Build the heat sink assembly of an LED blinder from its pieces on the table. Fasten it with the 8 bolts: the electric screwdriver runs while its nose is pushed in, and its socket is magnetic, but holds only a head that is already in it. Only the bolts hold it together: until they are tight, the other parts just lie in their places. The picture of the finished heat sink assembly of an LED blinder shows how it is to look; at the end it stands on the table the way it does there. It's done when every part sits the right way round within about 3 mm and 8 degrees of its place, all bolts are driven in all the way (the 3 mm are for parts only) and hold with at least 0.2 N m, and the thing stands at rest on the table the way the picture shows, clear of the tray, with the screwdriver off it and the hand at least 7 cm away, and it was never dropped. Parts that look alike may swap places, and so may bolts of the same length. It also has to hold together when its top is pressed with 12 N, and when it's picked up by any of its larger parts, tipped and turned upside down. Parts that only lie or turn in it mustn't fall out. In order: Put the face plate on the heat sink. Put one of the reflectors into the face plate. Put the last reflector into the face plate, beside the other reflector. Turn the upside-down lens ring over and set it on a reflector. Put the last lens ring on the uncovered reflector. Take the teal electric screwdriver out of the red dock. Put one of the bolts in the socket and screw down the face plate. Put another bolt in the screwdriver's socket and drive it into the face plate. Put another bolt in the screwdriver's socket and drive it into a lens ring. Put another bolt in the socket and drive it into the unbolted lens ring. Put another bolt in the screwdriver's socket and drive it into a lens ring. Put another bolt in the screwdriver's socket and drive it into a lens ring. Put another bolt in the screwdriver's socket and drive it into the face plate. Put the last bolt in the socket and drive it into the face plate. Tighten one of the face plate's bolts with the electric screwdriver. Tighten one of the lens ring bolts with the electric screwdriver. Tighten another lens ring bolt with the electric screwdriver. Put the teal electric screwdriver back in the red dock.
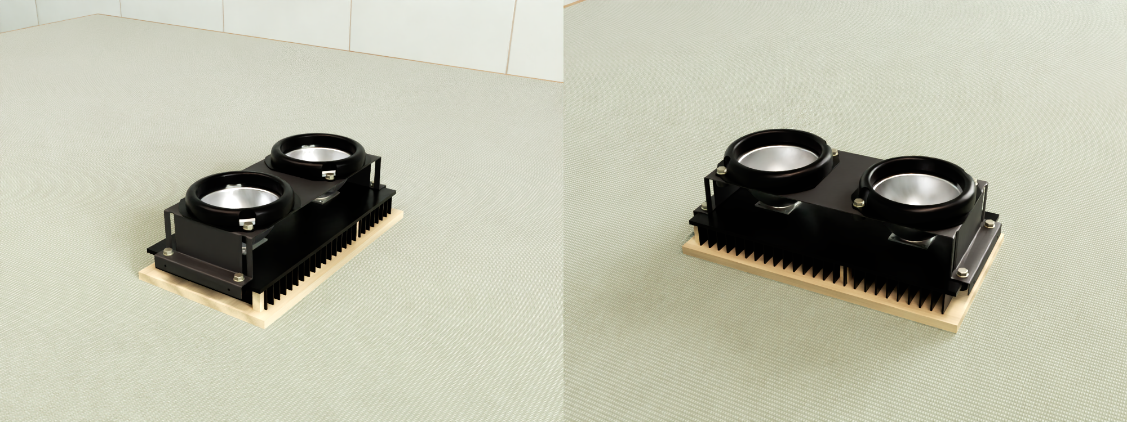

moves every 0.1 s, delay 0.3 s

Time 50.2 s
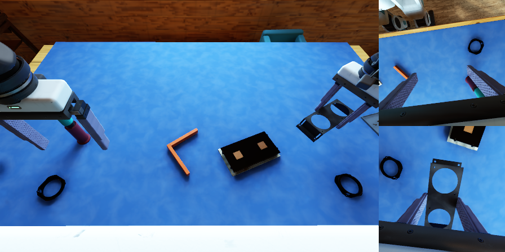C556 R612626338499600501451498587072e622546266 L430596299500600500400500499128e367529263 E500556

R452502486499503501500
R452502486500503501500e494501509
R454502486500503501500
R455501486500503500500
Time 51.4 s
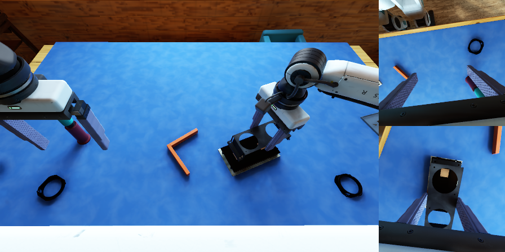C556 R552631320499600501462499593072e611553278 L430596299500600500400500499128e367529263 E500556

R499508500
hold
R500500500
hold
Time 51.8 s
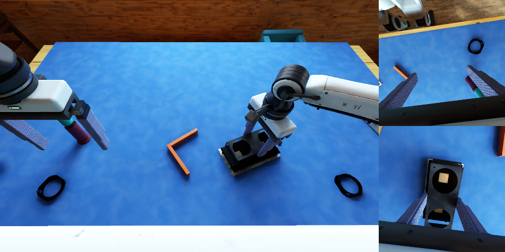C556 R551639320499600501462499592072e610556278 L430596299500600500400500500128e367529263 E500556

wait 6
R500501500
R501505498500501500500
R501509497500502500500
R500510498
R500508500
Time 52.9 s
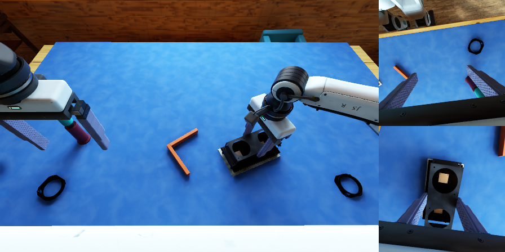C556 R551639320499600501462499593072e610556278 L430596299500600500400500499128e367529263 E500556

R500506500
R500504500
hold
hold
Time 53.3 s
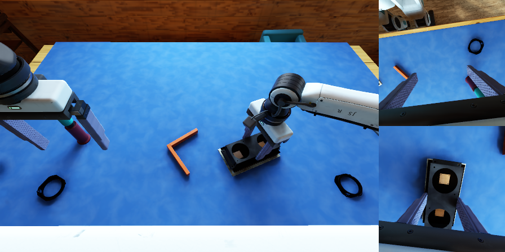C556 R551643319499600501464499593072e610558278 L430596299500600500400500499128e367529263 E500556

hold
hold
hold
hold
R500500499
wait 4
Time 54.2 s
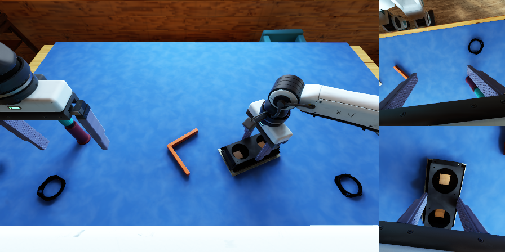C556 R551644319499600501464499593072e609559278 L430596299500600500400500499128e367529263 E500556

hold
R499500500500500500514
R499500500500500500508
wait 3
R501497500
R501491500
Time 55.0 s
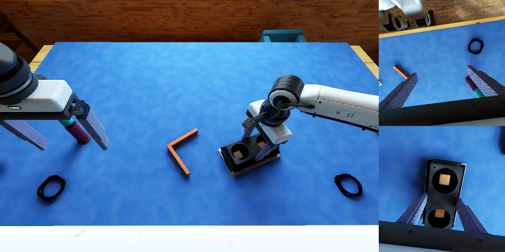C556 R551644319499600501464499593080e609559278 L430596299500600500400500499128e367529263 E500556

R501481499
R500472499
R500472500e504486501
R500480499
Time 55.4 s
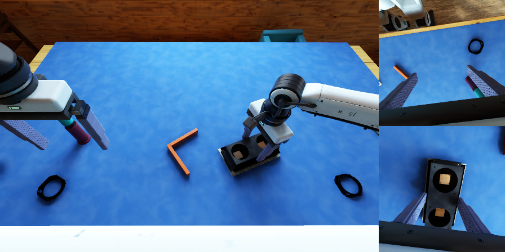C556 R551642319499600501464498593080e610558278 L430596299500600500400500499128e367529263 E500556

R500489499
hold
hold
R500500500
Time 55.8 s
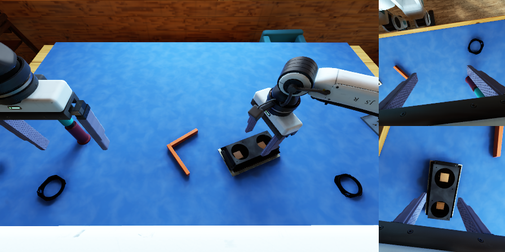C556 R551631319499600502463498593080e612553278 L430596299500600500400500499128e367529263 E500556

hold
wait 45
R500498500 L496501500500498500500
R500494501 L490502500500496500496
R500488501 L480506500500491500500
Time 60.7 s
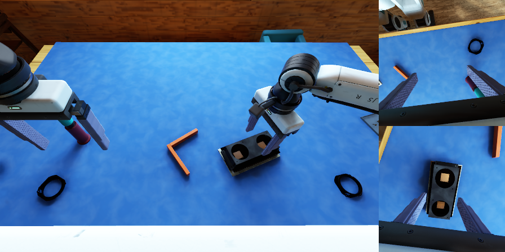C556 R551630319499600501464499593080e612553278 L430596299500600500400500499128e367529263 E500556

R500484500 L470511501500487500492
R500485499 L462514502500484500500
R500489500 L457515503500481500496
L454515503500480500500
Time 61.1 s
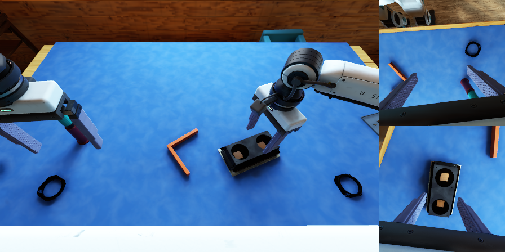C556 R551627319499600501464498593080e612552278 L423598299500600500401500490124e365531259 E500556

R500498500 L454515502500480500496
L454515502500480501500
L453515503500480501496
L453515503500480501500
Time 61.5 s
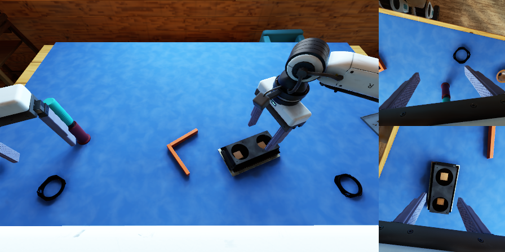C556 R551623319499600501464498593080e612550278 L405605300501600500408500462112e360534245 E500556

L454516502500480501496
L454516502501480500500
L454516502501480500496
L454516502500480501500
